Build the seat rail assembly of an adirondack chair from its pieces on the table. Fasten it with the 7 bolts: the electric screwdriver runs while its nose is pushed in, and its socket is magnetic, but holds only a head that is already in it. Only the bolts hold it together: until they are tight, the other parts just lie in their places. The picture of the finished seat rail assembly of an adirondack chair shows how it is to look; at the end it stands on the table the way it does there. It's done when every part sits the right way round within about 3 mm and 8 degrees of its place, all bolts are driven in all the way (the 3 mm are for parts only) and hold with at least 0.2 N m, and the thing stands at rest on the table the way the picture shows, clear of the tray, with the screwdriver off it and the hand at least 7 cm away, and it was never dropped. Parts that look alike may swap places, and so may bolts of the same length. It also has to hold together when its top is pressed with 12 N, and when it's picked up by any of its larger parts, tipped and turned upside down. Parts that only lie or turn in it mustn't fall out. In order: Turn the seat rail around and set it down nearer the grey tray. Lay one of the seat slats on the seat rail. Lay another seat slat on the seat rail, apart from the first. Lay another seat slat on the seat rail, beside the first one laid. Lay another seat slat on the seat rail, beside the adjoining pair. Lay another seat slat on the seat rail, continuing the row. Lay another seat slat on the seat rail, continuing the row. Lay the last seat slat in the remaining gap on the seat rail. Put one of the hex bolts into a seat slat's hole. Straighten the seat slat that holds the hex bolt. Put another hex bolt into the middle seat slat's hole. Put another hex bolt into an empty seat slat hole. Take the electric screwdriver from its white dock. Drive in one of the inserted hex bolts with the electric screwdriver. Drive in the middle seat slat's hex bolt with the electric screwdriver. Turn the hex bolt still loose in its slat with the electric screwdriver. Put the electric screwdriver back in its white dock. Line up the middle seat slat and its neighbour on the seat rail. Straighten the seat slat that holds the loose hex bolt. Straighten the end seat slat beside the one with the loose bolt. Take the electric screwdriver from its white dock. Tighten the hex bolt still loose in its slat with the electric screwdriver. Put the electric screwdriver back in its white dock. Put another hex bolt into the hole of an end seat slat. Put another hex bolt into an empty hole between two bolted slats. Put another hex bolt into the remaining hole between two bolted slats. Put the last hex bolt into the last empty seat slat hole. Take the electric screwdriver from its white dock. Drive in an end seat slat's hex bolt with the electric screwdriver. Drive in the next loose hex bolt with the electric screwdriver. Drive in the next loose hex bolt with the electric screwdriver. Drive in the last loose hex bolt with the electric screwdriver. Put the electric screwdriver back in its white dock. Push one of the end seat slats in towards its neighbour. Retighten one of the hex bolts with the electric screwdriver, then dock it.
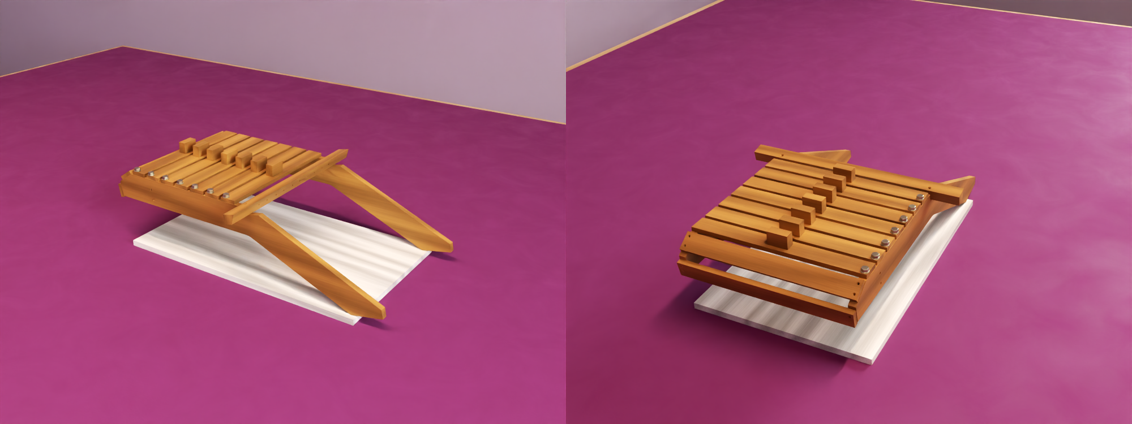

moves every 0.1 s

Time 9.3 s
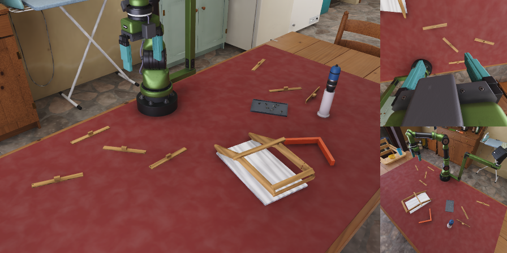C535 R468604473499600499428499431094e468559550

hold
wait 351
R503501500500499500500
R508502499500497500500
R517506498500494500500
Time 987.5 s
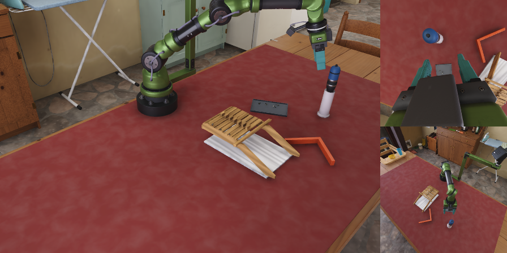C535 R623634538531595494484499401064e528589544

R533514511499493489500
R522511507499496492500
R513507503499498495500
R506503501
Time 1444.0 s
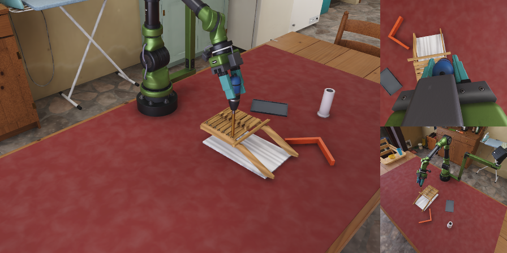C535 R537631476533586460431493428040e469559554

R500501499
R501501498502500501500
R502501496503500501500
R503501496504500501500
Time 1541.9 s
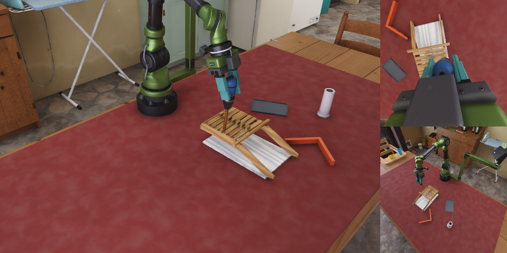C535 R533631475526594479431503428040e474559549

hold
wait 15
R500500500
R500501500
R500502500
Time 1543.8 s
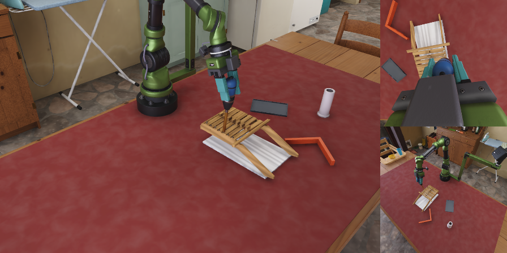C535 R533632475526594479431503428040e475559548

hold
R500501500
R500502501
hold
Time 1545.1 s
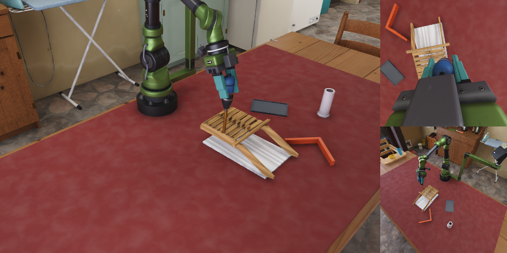C535 R532631477528592472430499428040e469559553

R499502504499500499500
R499502502
hold
R500502500501500501500
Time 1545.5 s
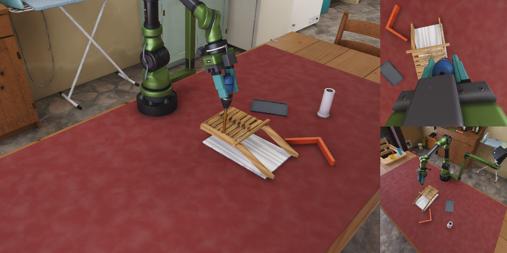C535 R532631478529591469430498428040e468559554

hold
hold
hold
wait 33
R501501497503500501500
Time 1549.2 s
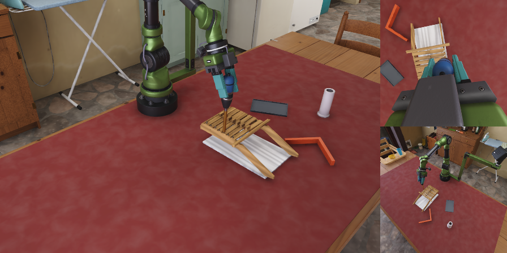C535 R532631478529591470431498428040e468559554

R503501493505500501500
R503502491507500502500
R502502491507500501500
R502502492506500501500
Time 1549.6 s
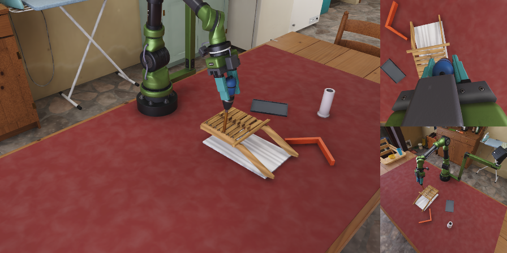C535 R533632475527594478431503428040e474559549

R502502493505500501500
R501502496503500501500
R500502499
R500503500
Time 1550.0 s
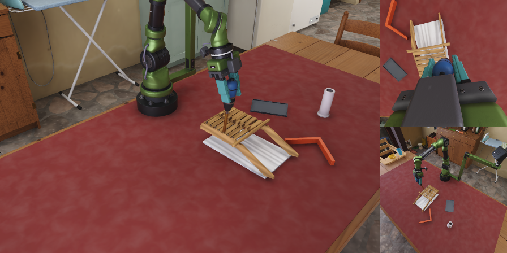C535 R533632473525595482431505428040e477560546

hold
hold
R499502500
R499501502499500500500
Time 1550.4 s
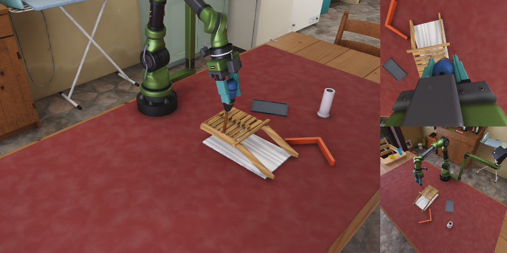C535 R533632473526595482431505428040e477560546

R498500504497500499500
R498500507495500499500
R498500508495500499500
R497500508495500499500
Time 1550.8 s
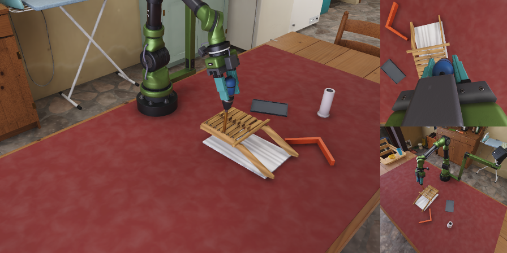C535 R533632476527593476430502428040e473559550

R497501508495500499500
R498501507496500500500
R498501505498500500500
hold
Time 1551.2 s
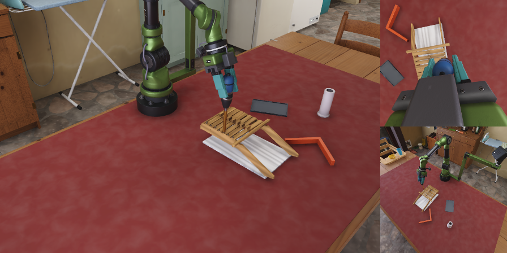C535 R532631478529591469430498428040e468559554

hold
R499501501501500501500
hold
hold
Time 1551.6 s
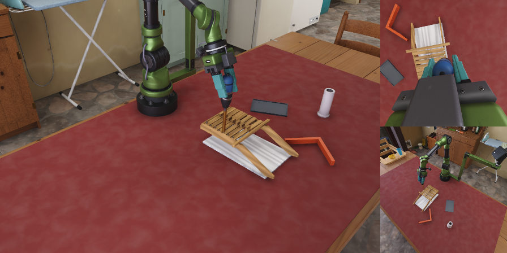C535 R531632479529591470431498428040e468559554

R500500499
hold
hold
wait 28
R500499500
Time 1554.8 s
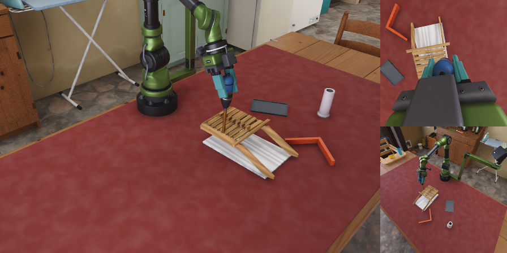C535 R532632479529591470430499428040e468559554

R500498500
R501498500
hold
hold
hold
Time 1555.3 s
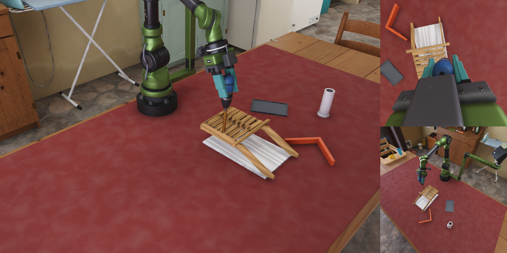C535 R532631479529591470431498428040e468559554

hold
hold
hold
hold
hold
hold
hold
hold
hold
hold
hold
hold
hold
hold
hold
hold
R500500500
R500501500
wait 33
R501501499
R502501497502500501500
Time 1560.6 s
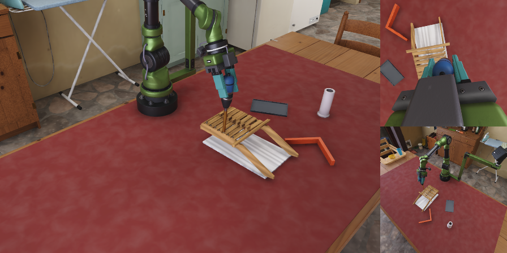C535 R532632478528591470431498428040e468559554

R504501496503500503500
R507502498502500505500
R509501502499500507500
R505500506495500504500
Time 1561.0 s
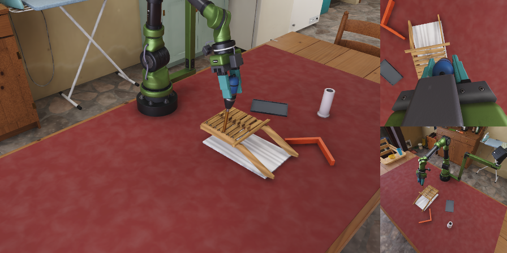C535 R535632478521593471431493428040e473559551

R499499509492499500500
R495498508493499496500
R493498506494500494500
R491499503497500492500
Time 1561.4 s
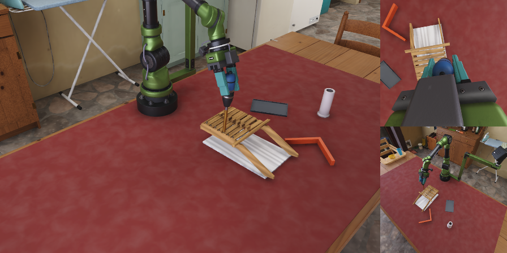C535 R533632482527589463431492429040e466559556

R490499499500500492500
R491500495504500493500
R493501491506500494500
R497501489507500497500
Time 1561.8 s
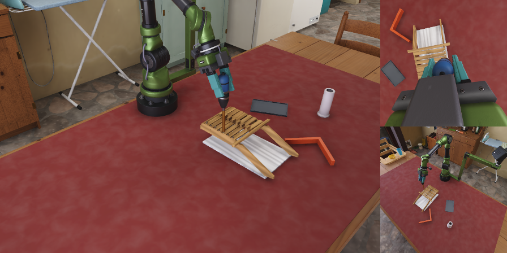C535 R529632479536588469430503428040e463559557

R501501489508499501500
R505502491507499504500
R506502494504500505500
R506501503497500505500
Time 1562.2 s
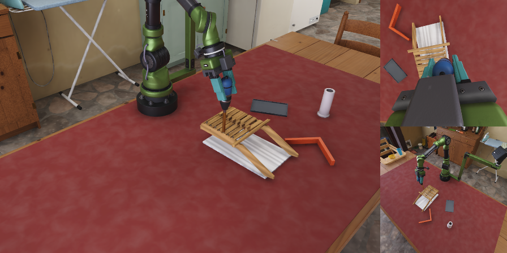C535 R531632476531592477431505428040e471559551

R504500510492500504500
R502500508
hold
hold
hold
